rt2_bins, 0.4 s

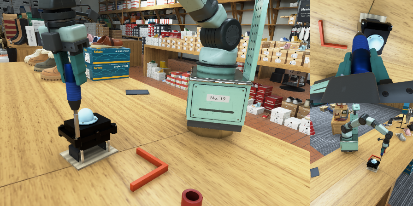R 370 398 270, -4 -19 -98, 98 -22 0, 34. Camera 81 870 389, 17 -93 -32, -98 -19 4

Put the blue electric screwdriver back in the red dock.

0 78 163 133 128 128 138 190
